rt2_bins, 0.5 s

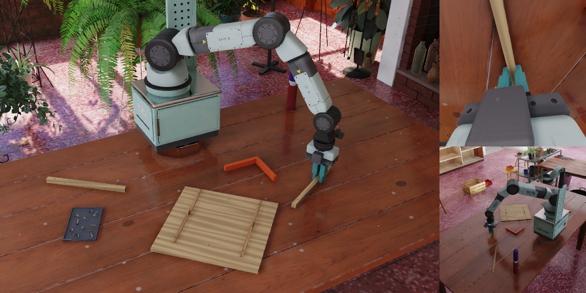R 431 322 15, 0 0 -100, -90 -44 0, 14. Camera 1553 -698 1068, -73 42 -54, 48 88 2

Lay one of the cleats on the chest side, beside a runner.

0 135 102 157 128 128 136 255
